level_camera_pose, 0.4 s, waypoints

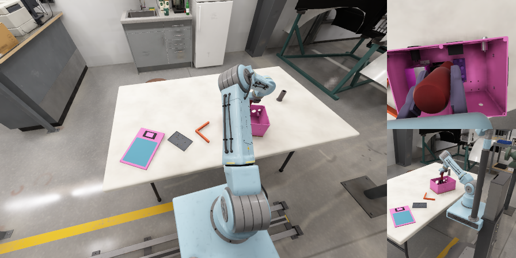R 383 610 731, 6 89 45, 100 -4 -4, 34. Base. Camera 1568, 0 78 63, 100 0 0
R596653433506589545600496496034 B500500500

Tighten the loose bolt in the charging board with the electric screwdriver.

R596654433506589545600496496000 B500499500
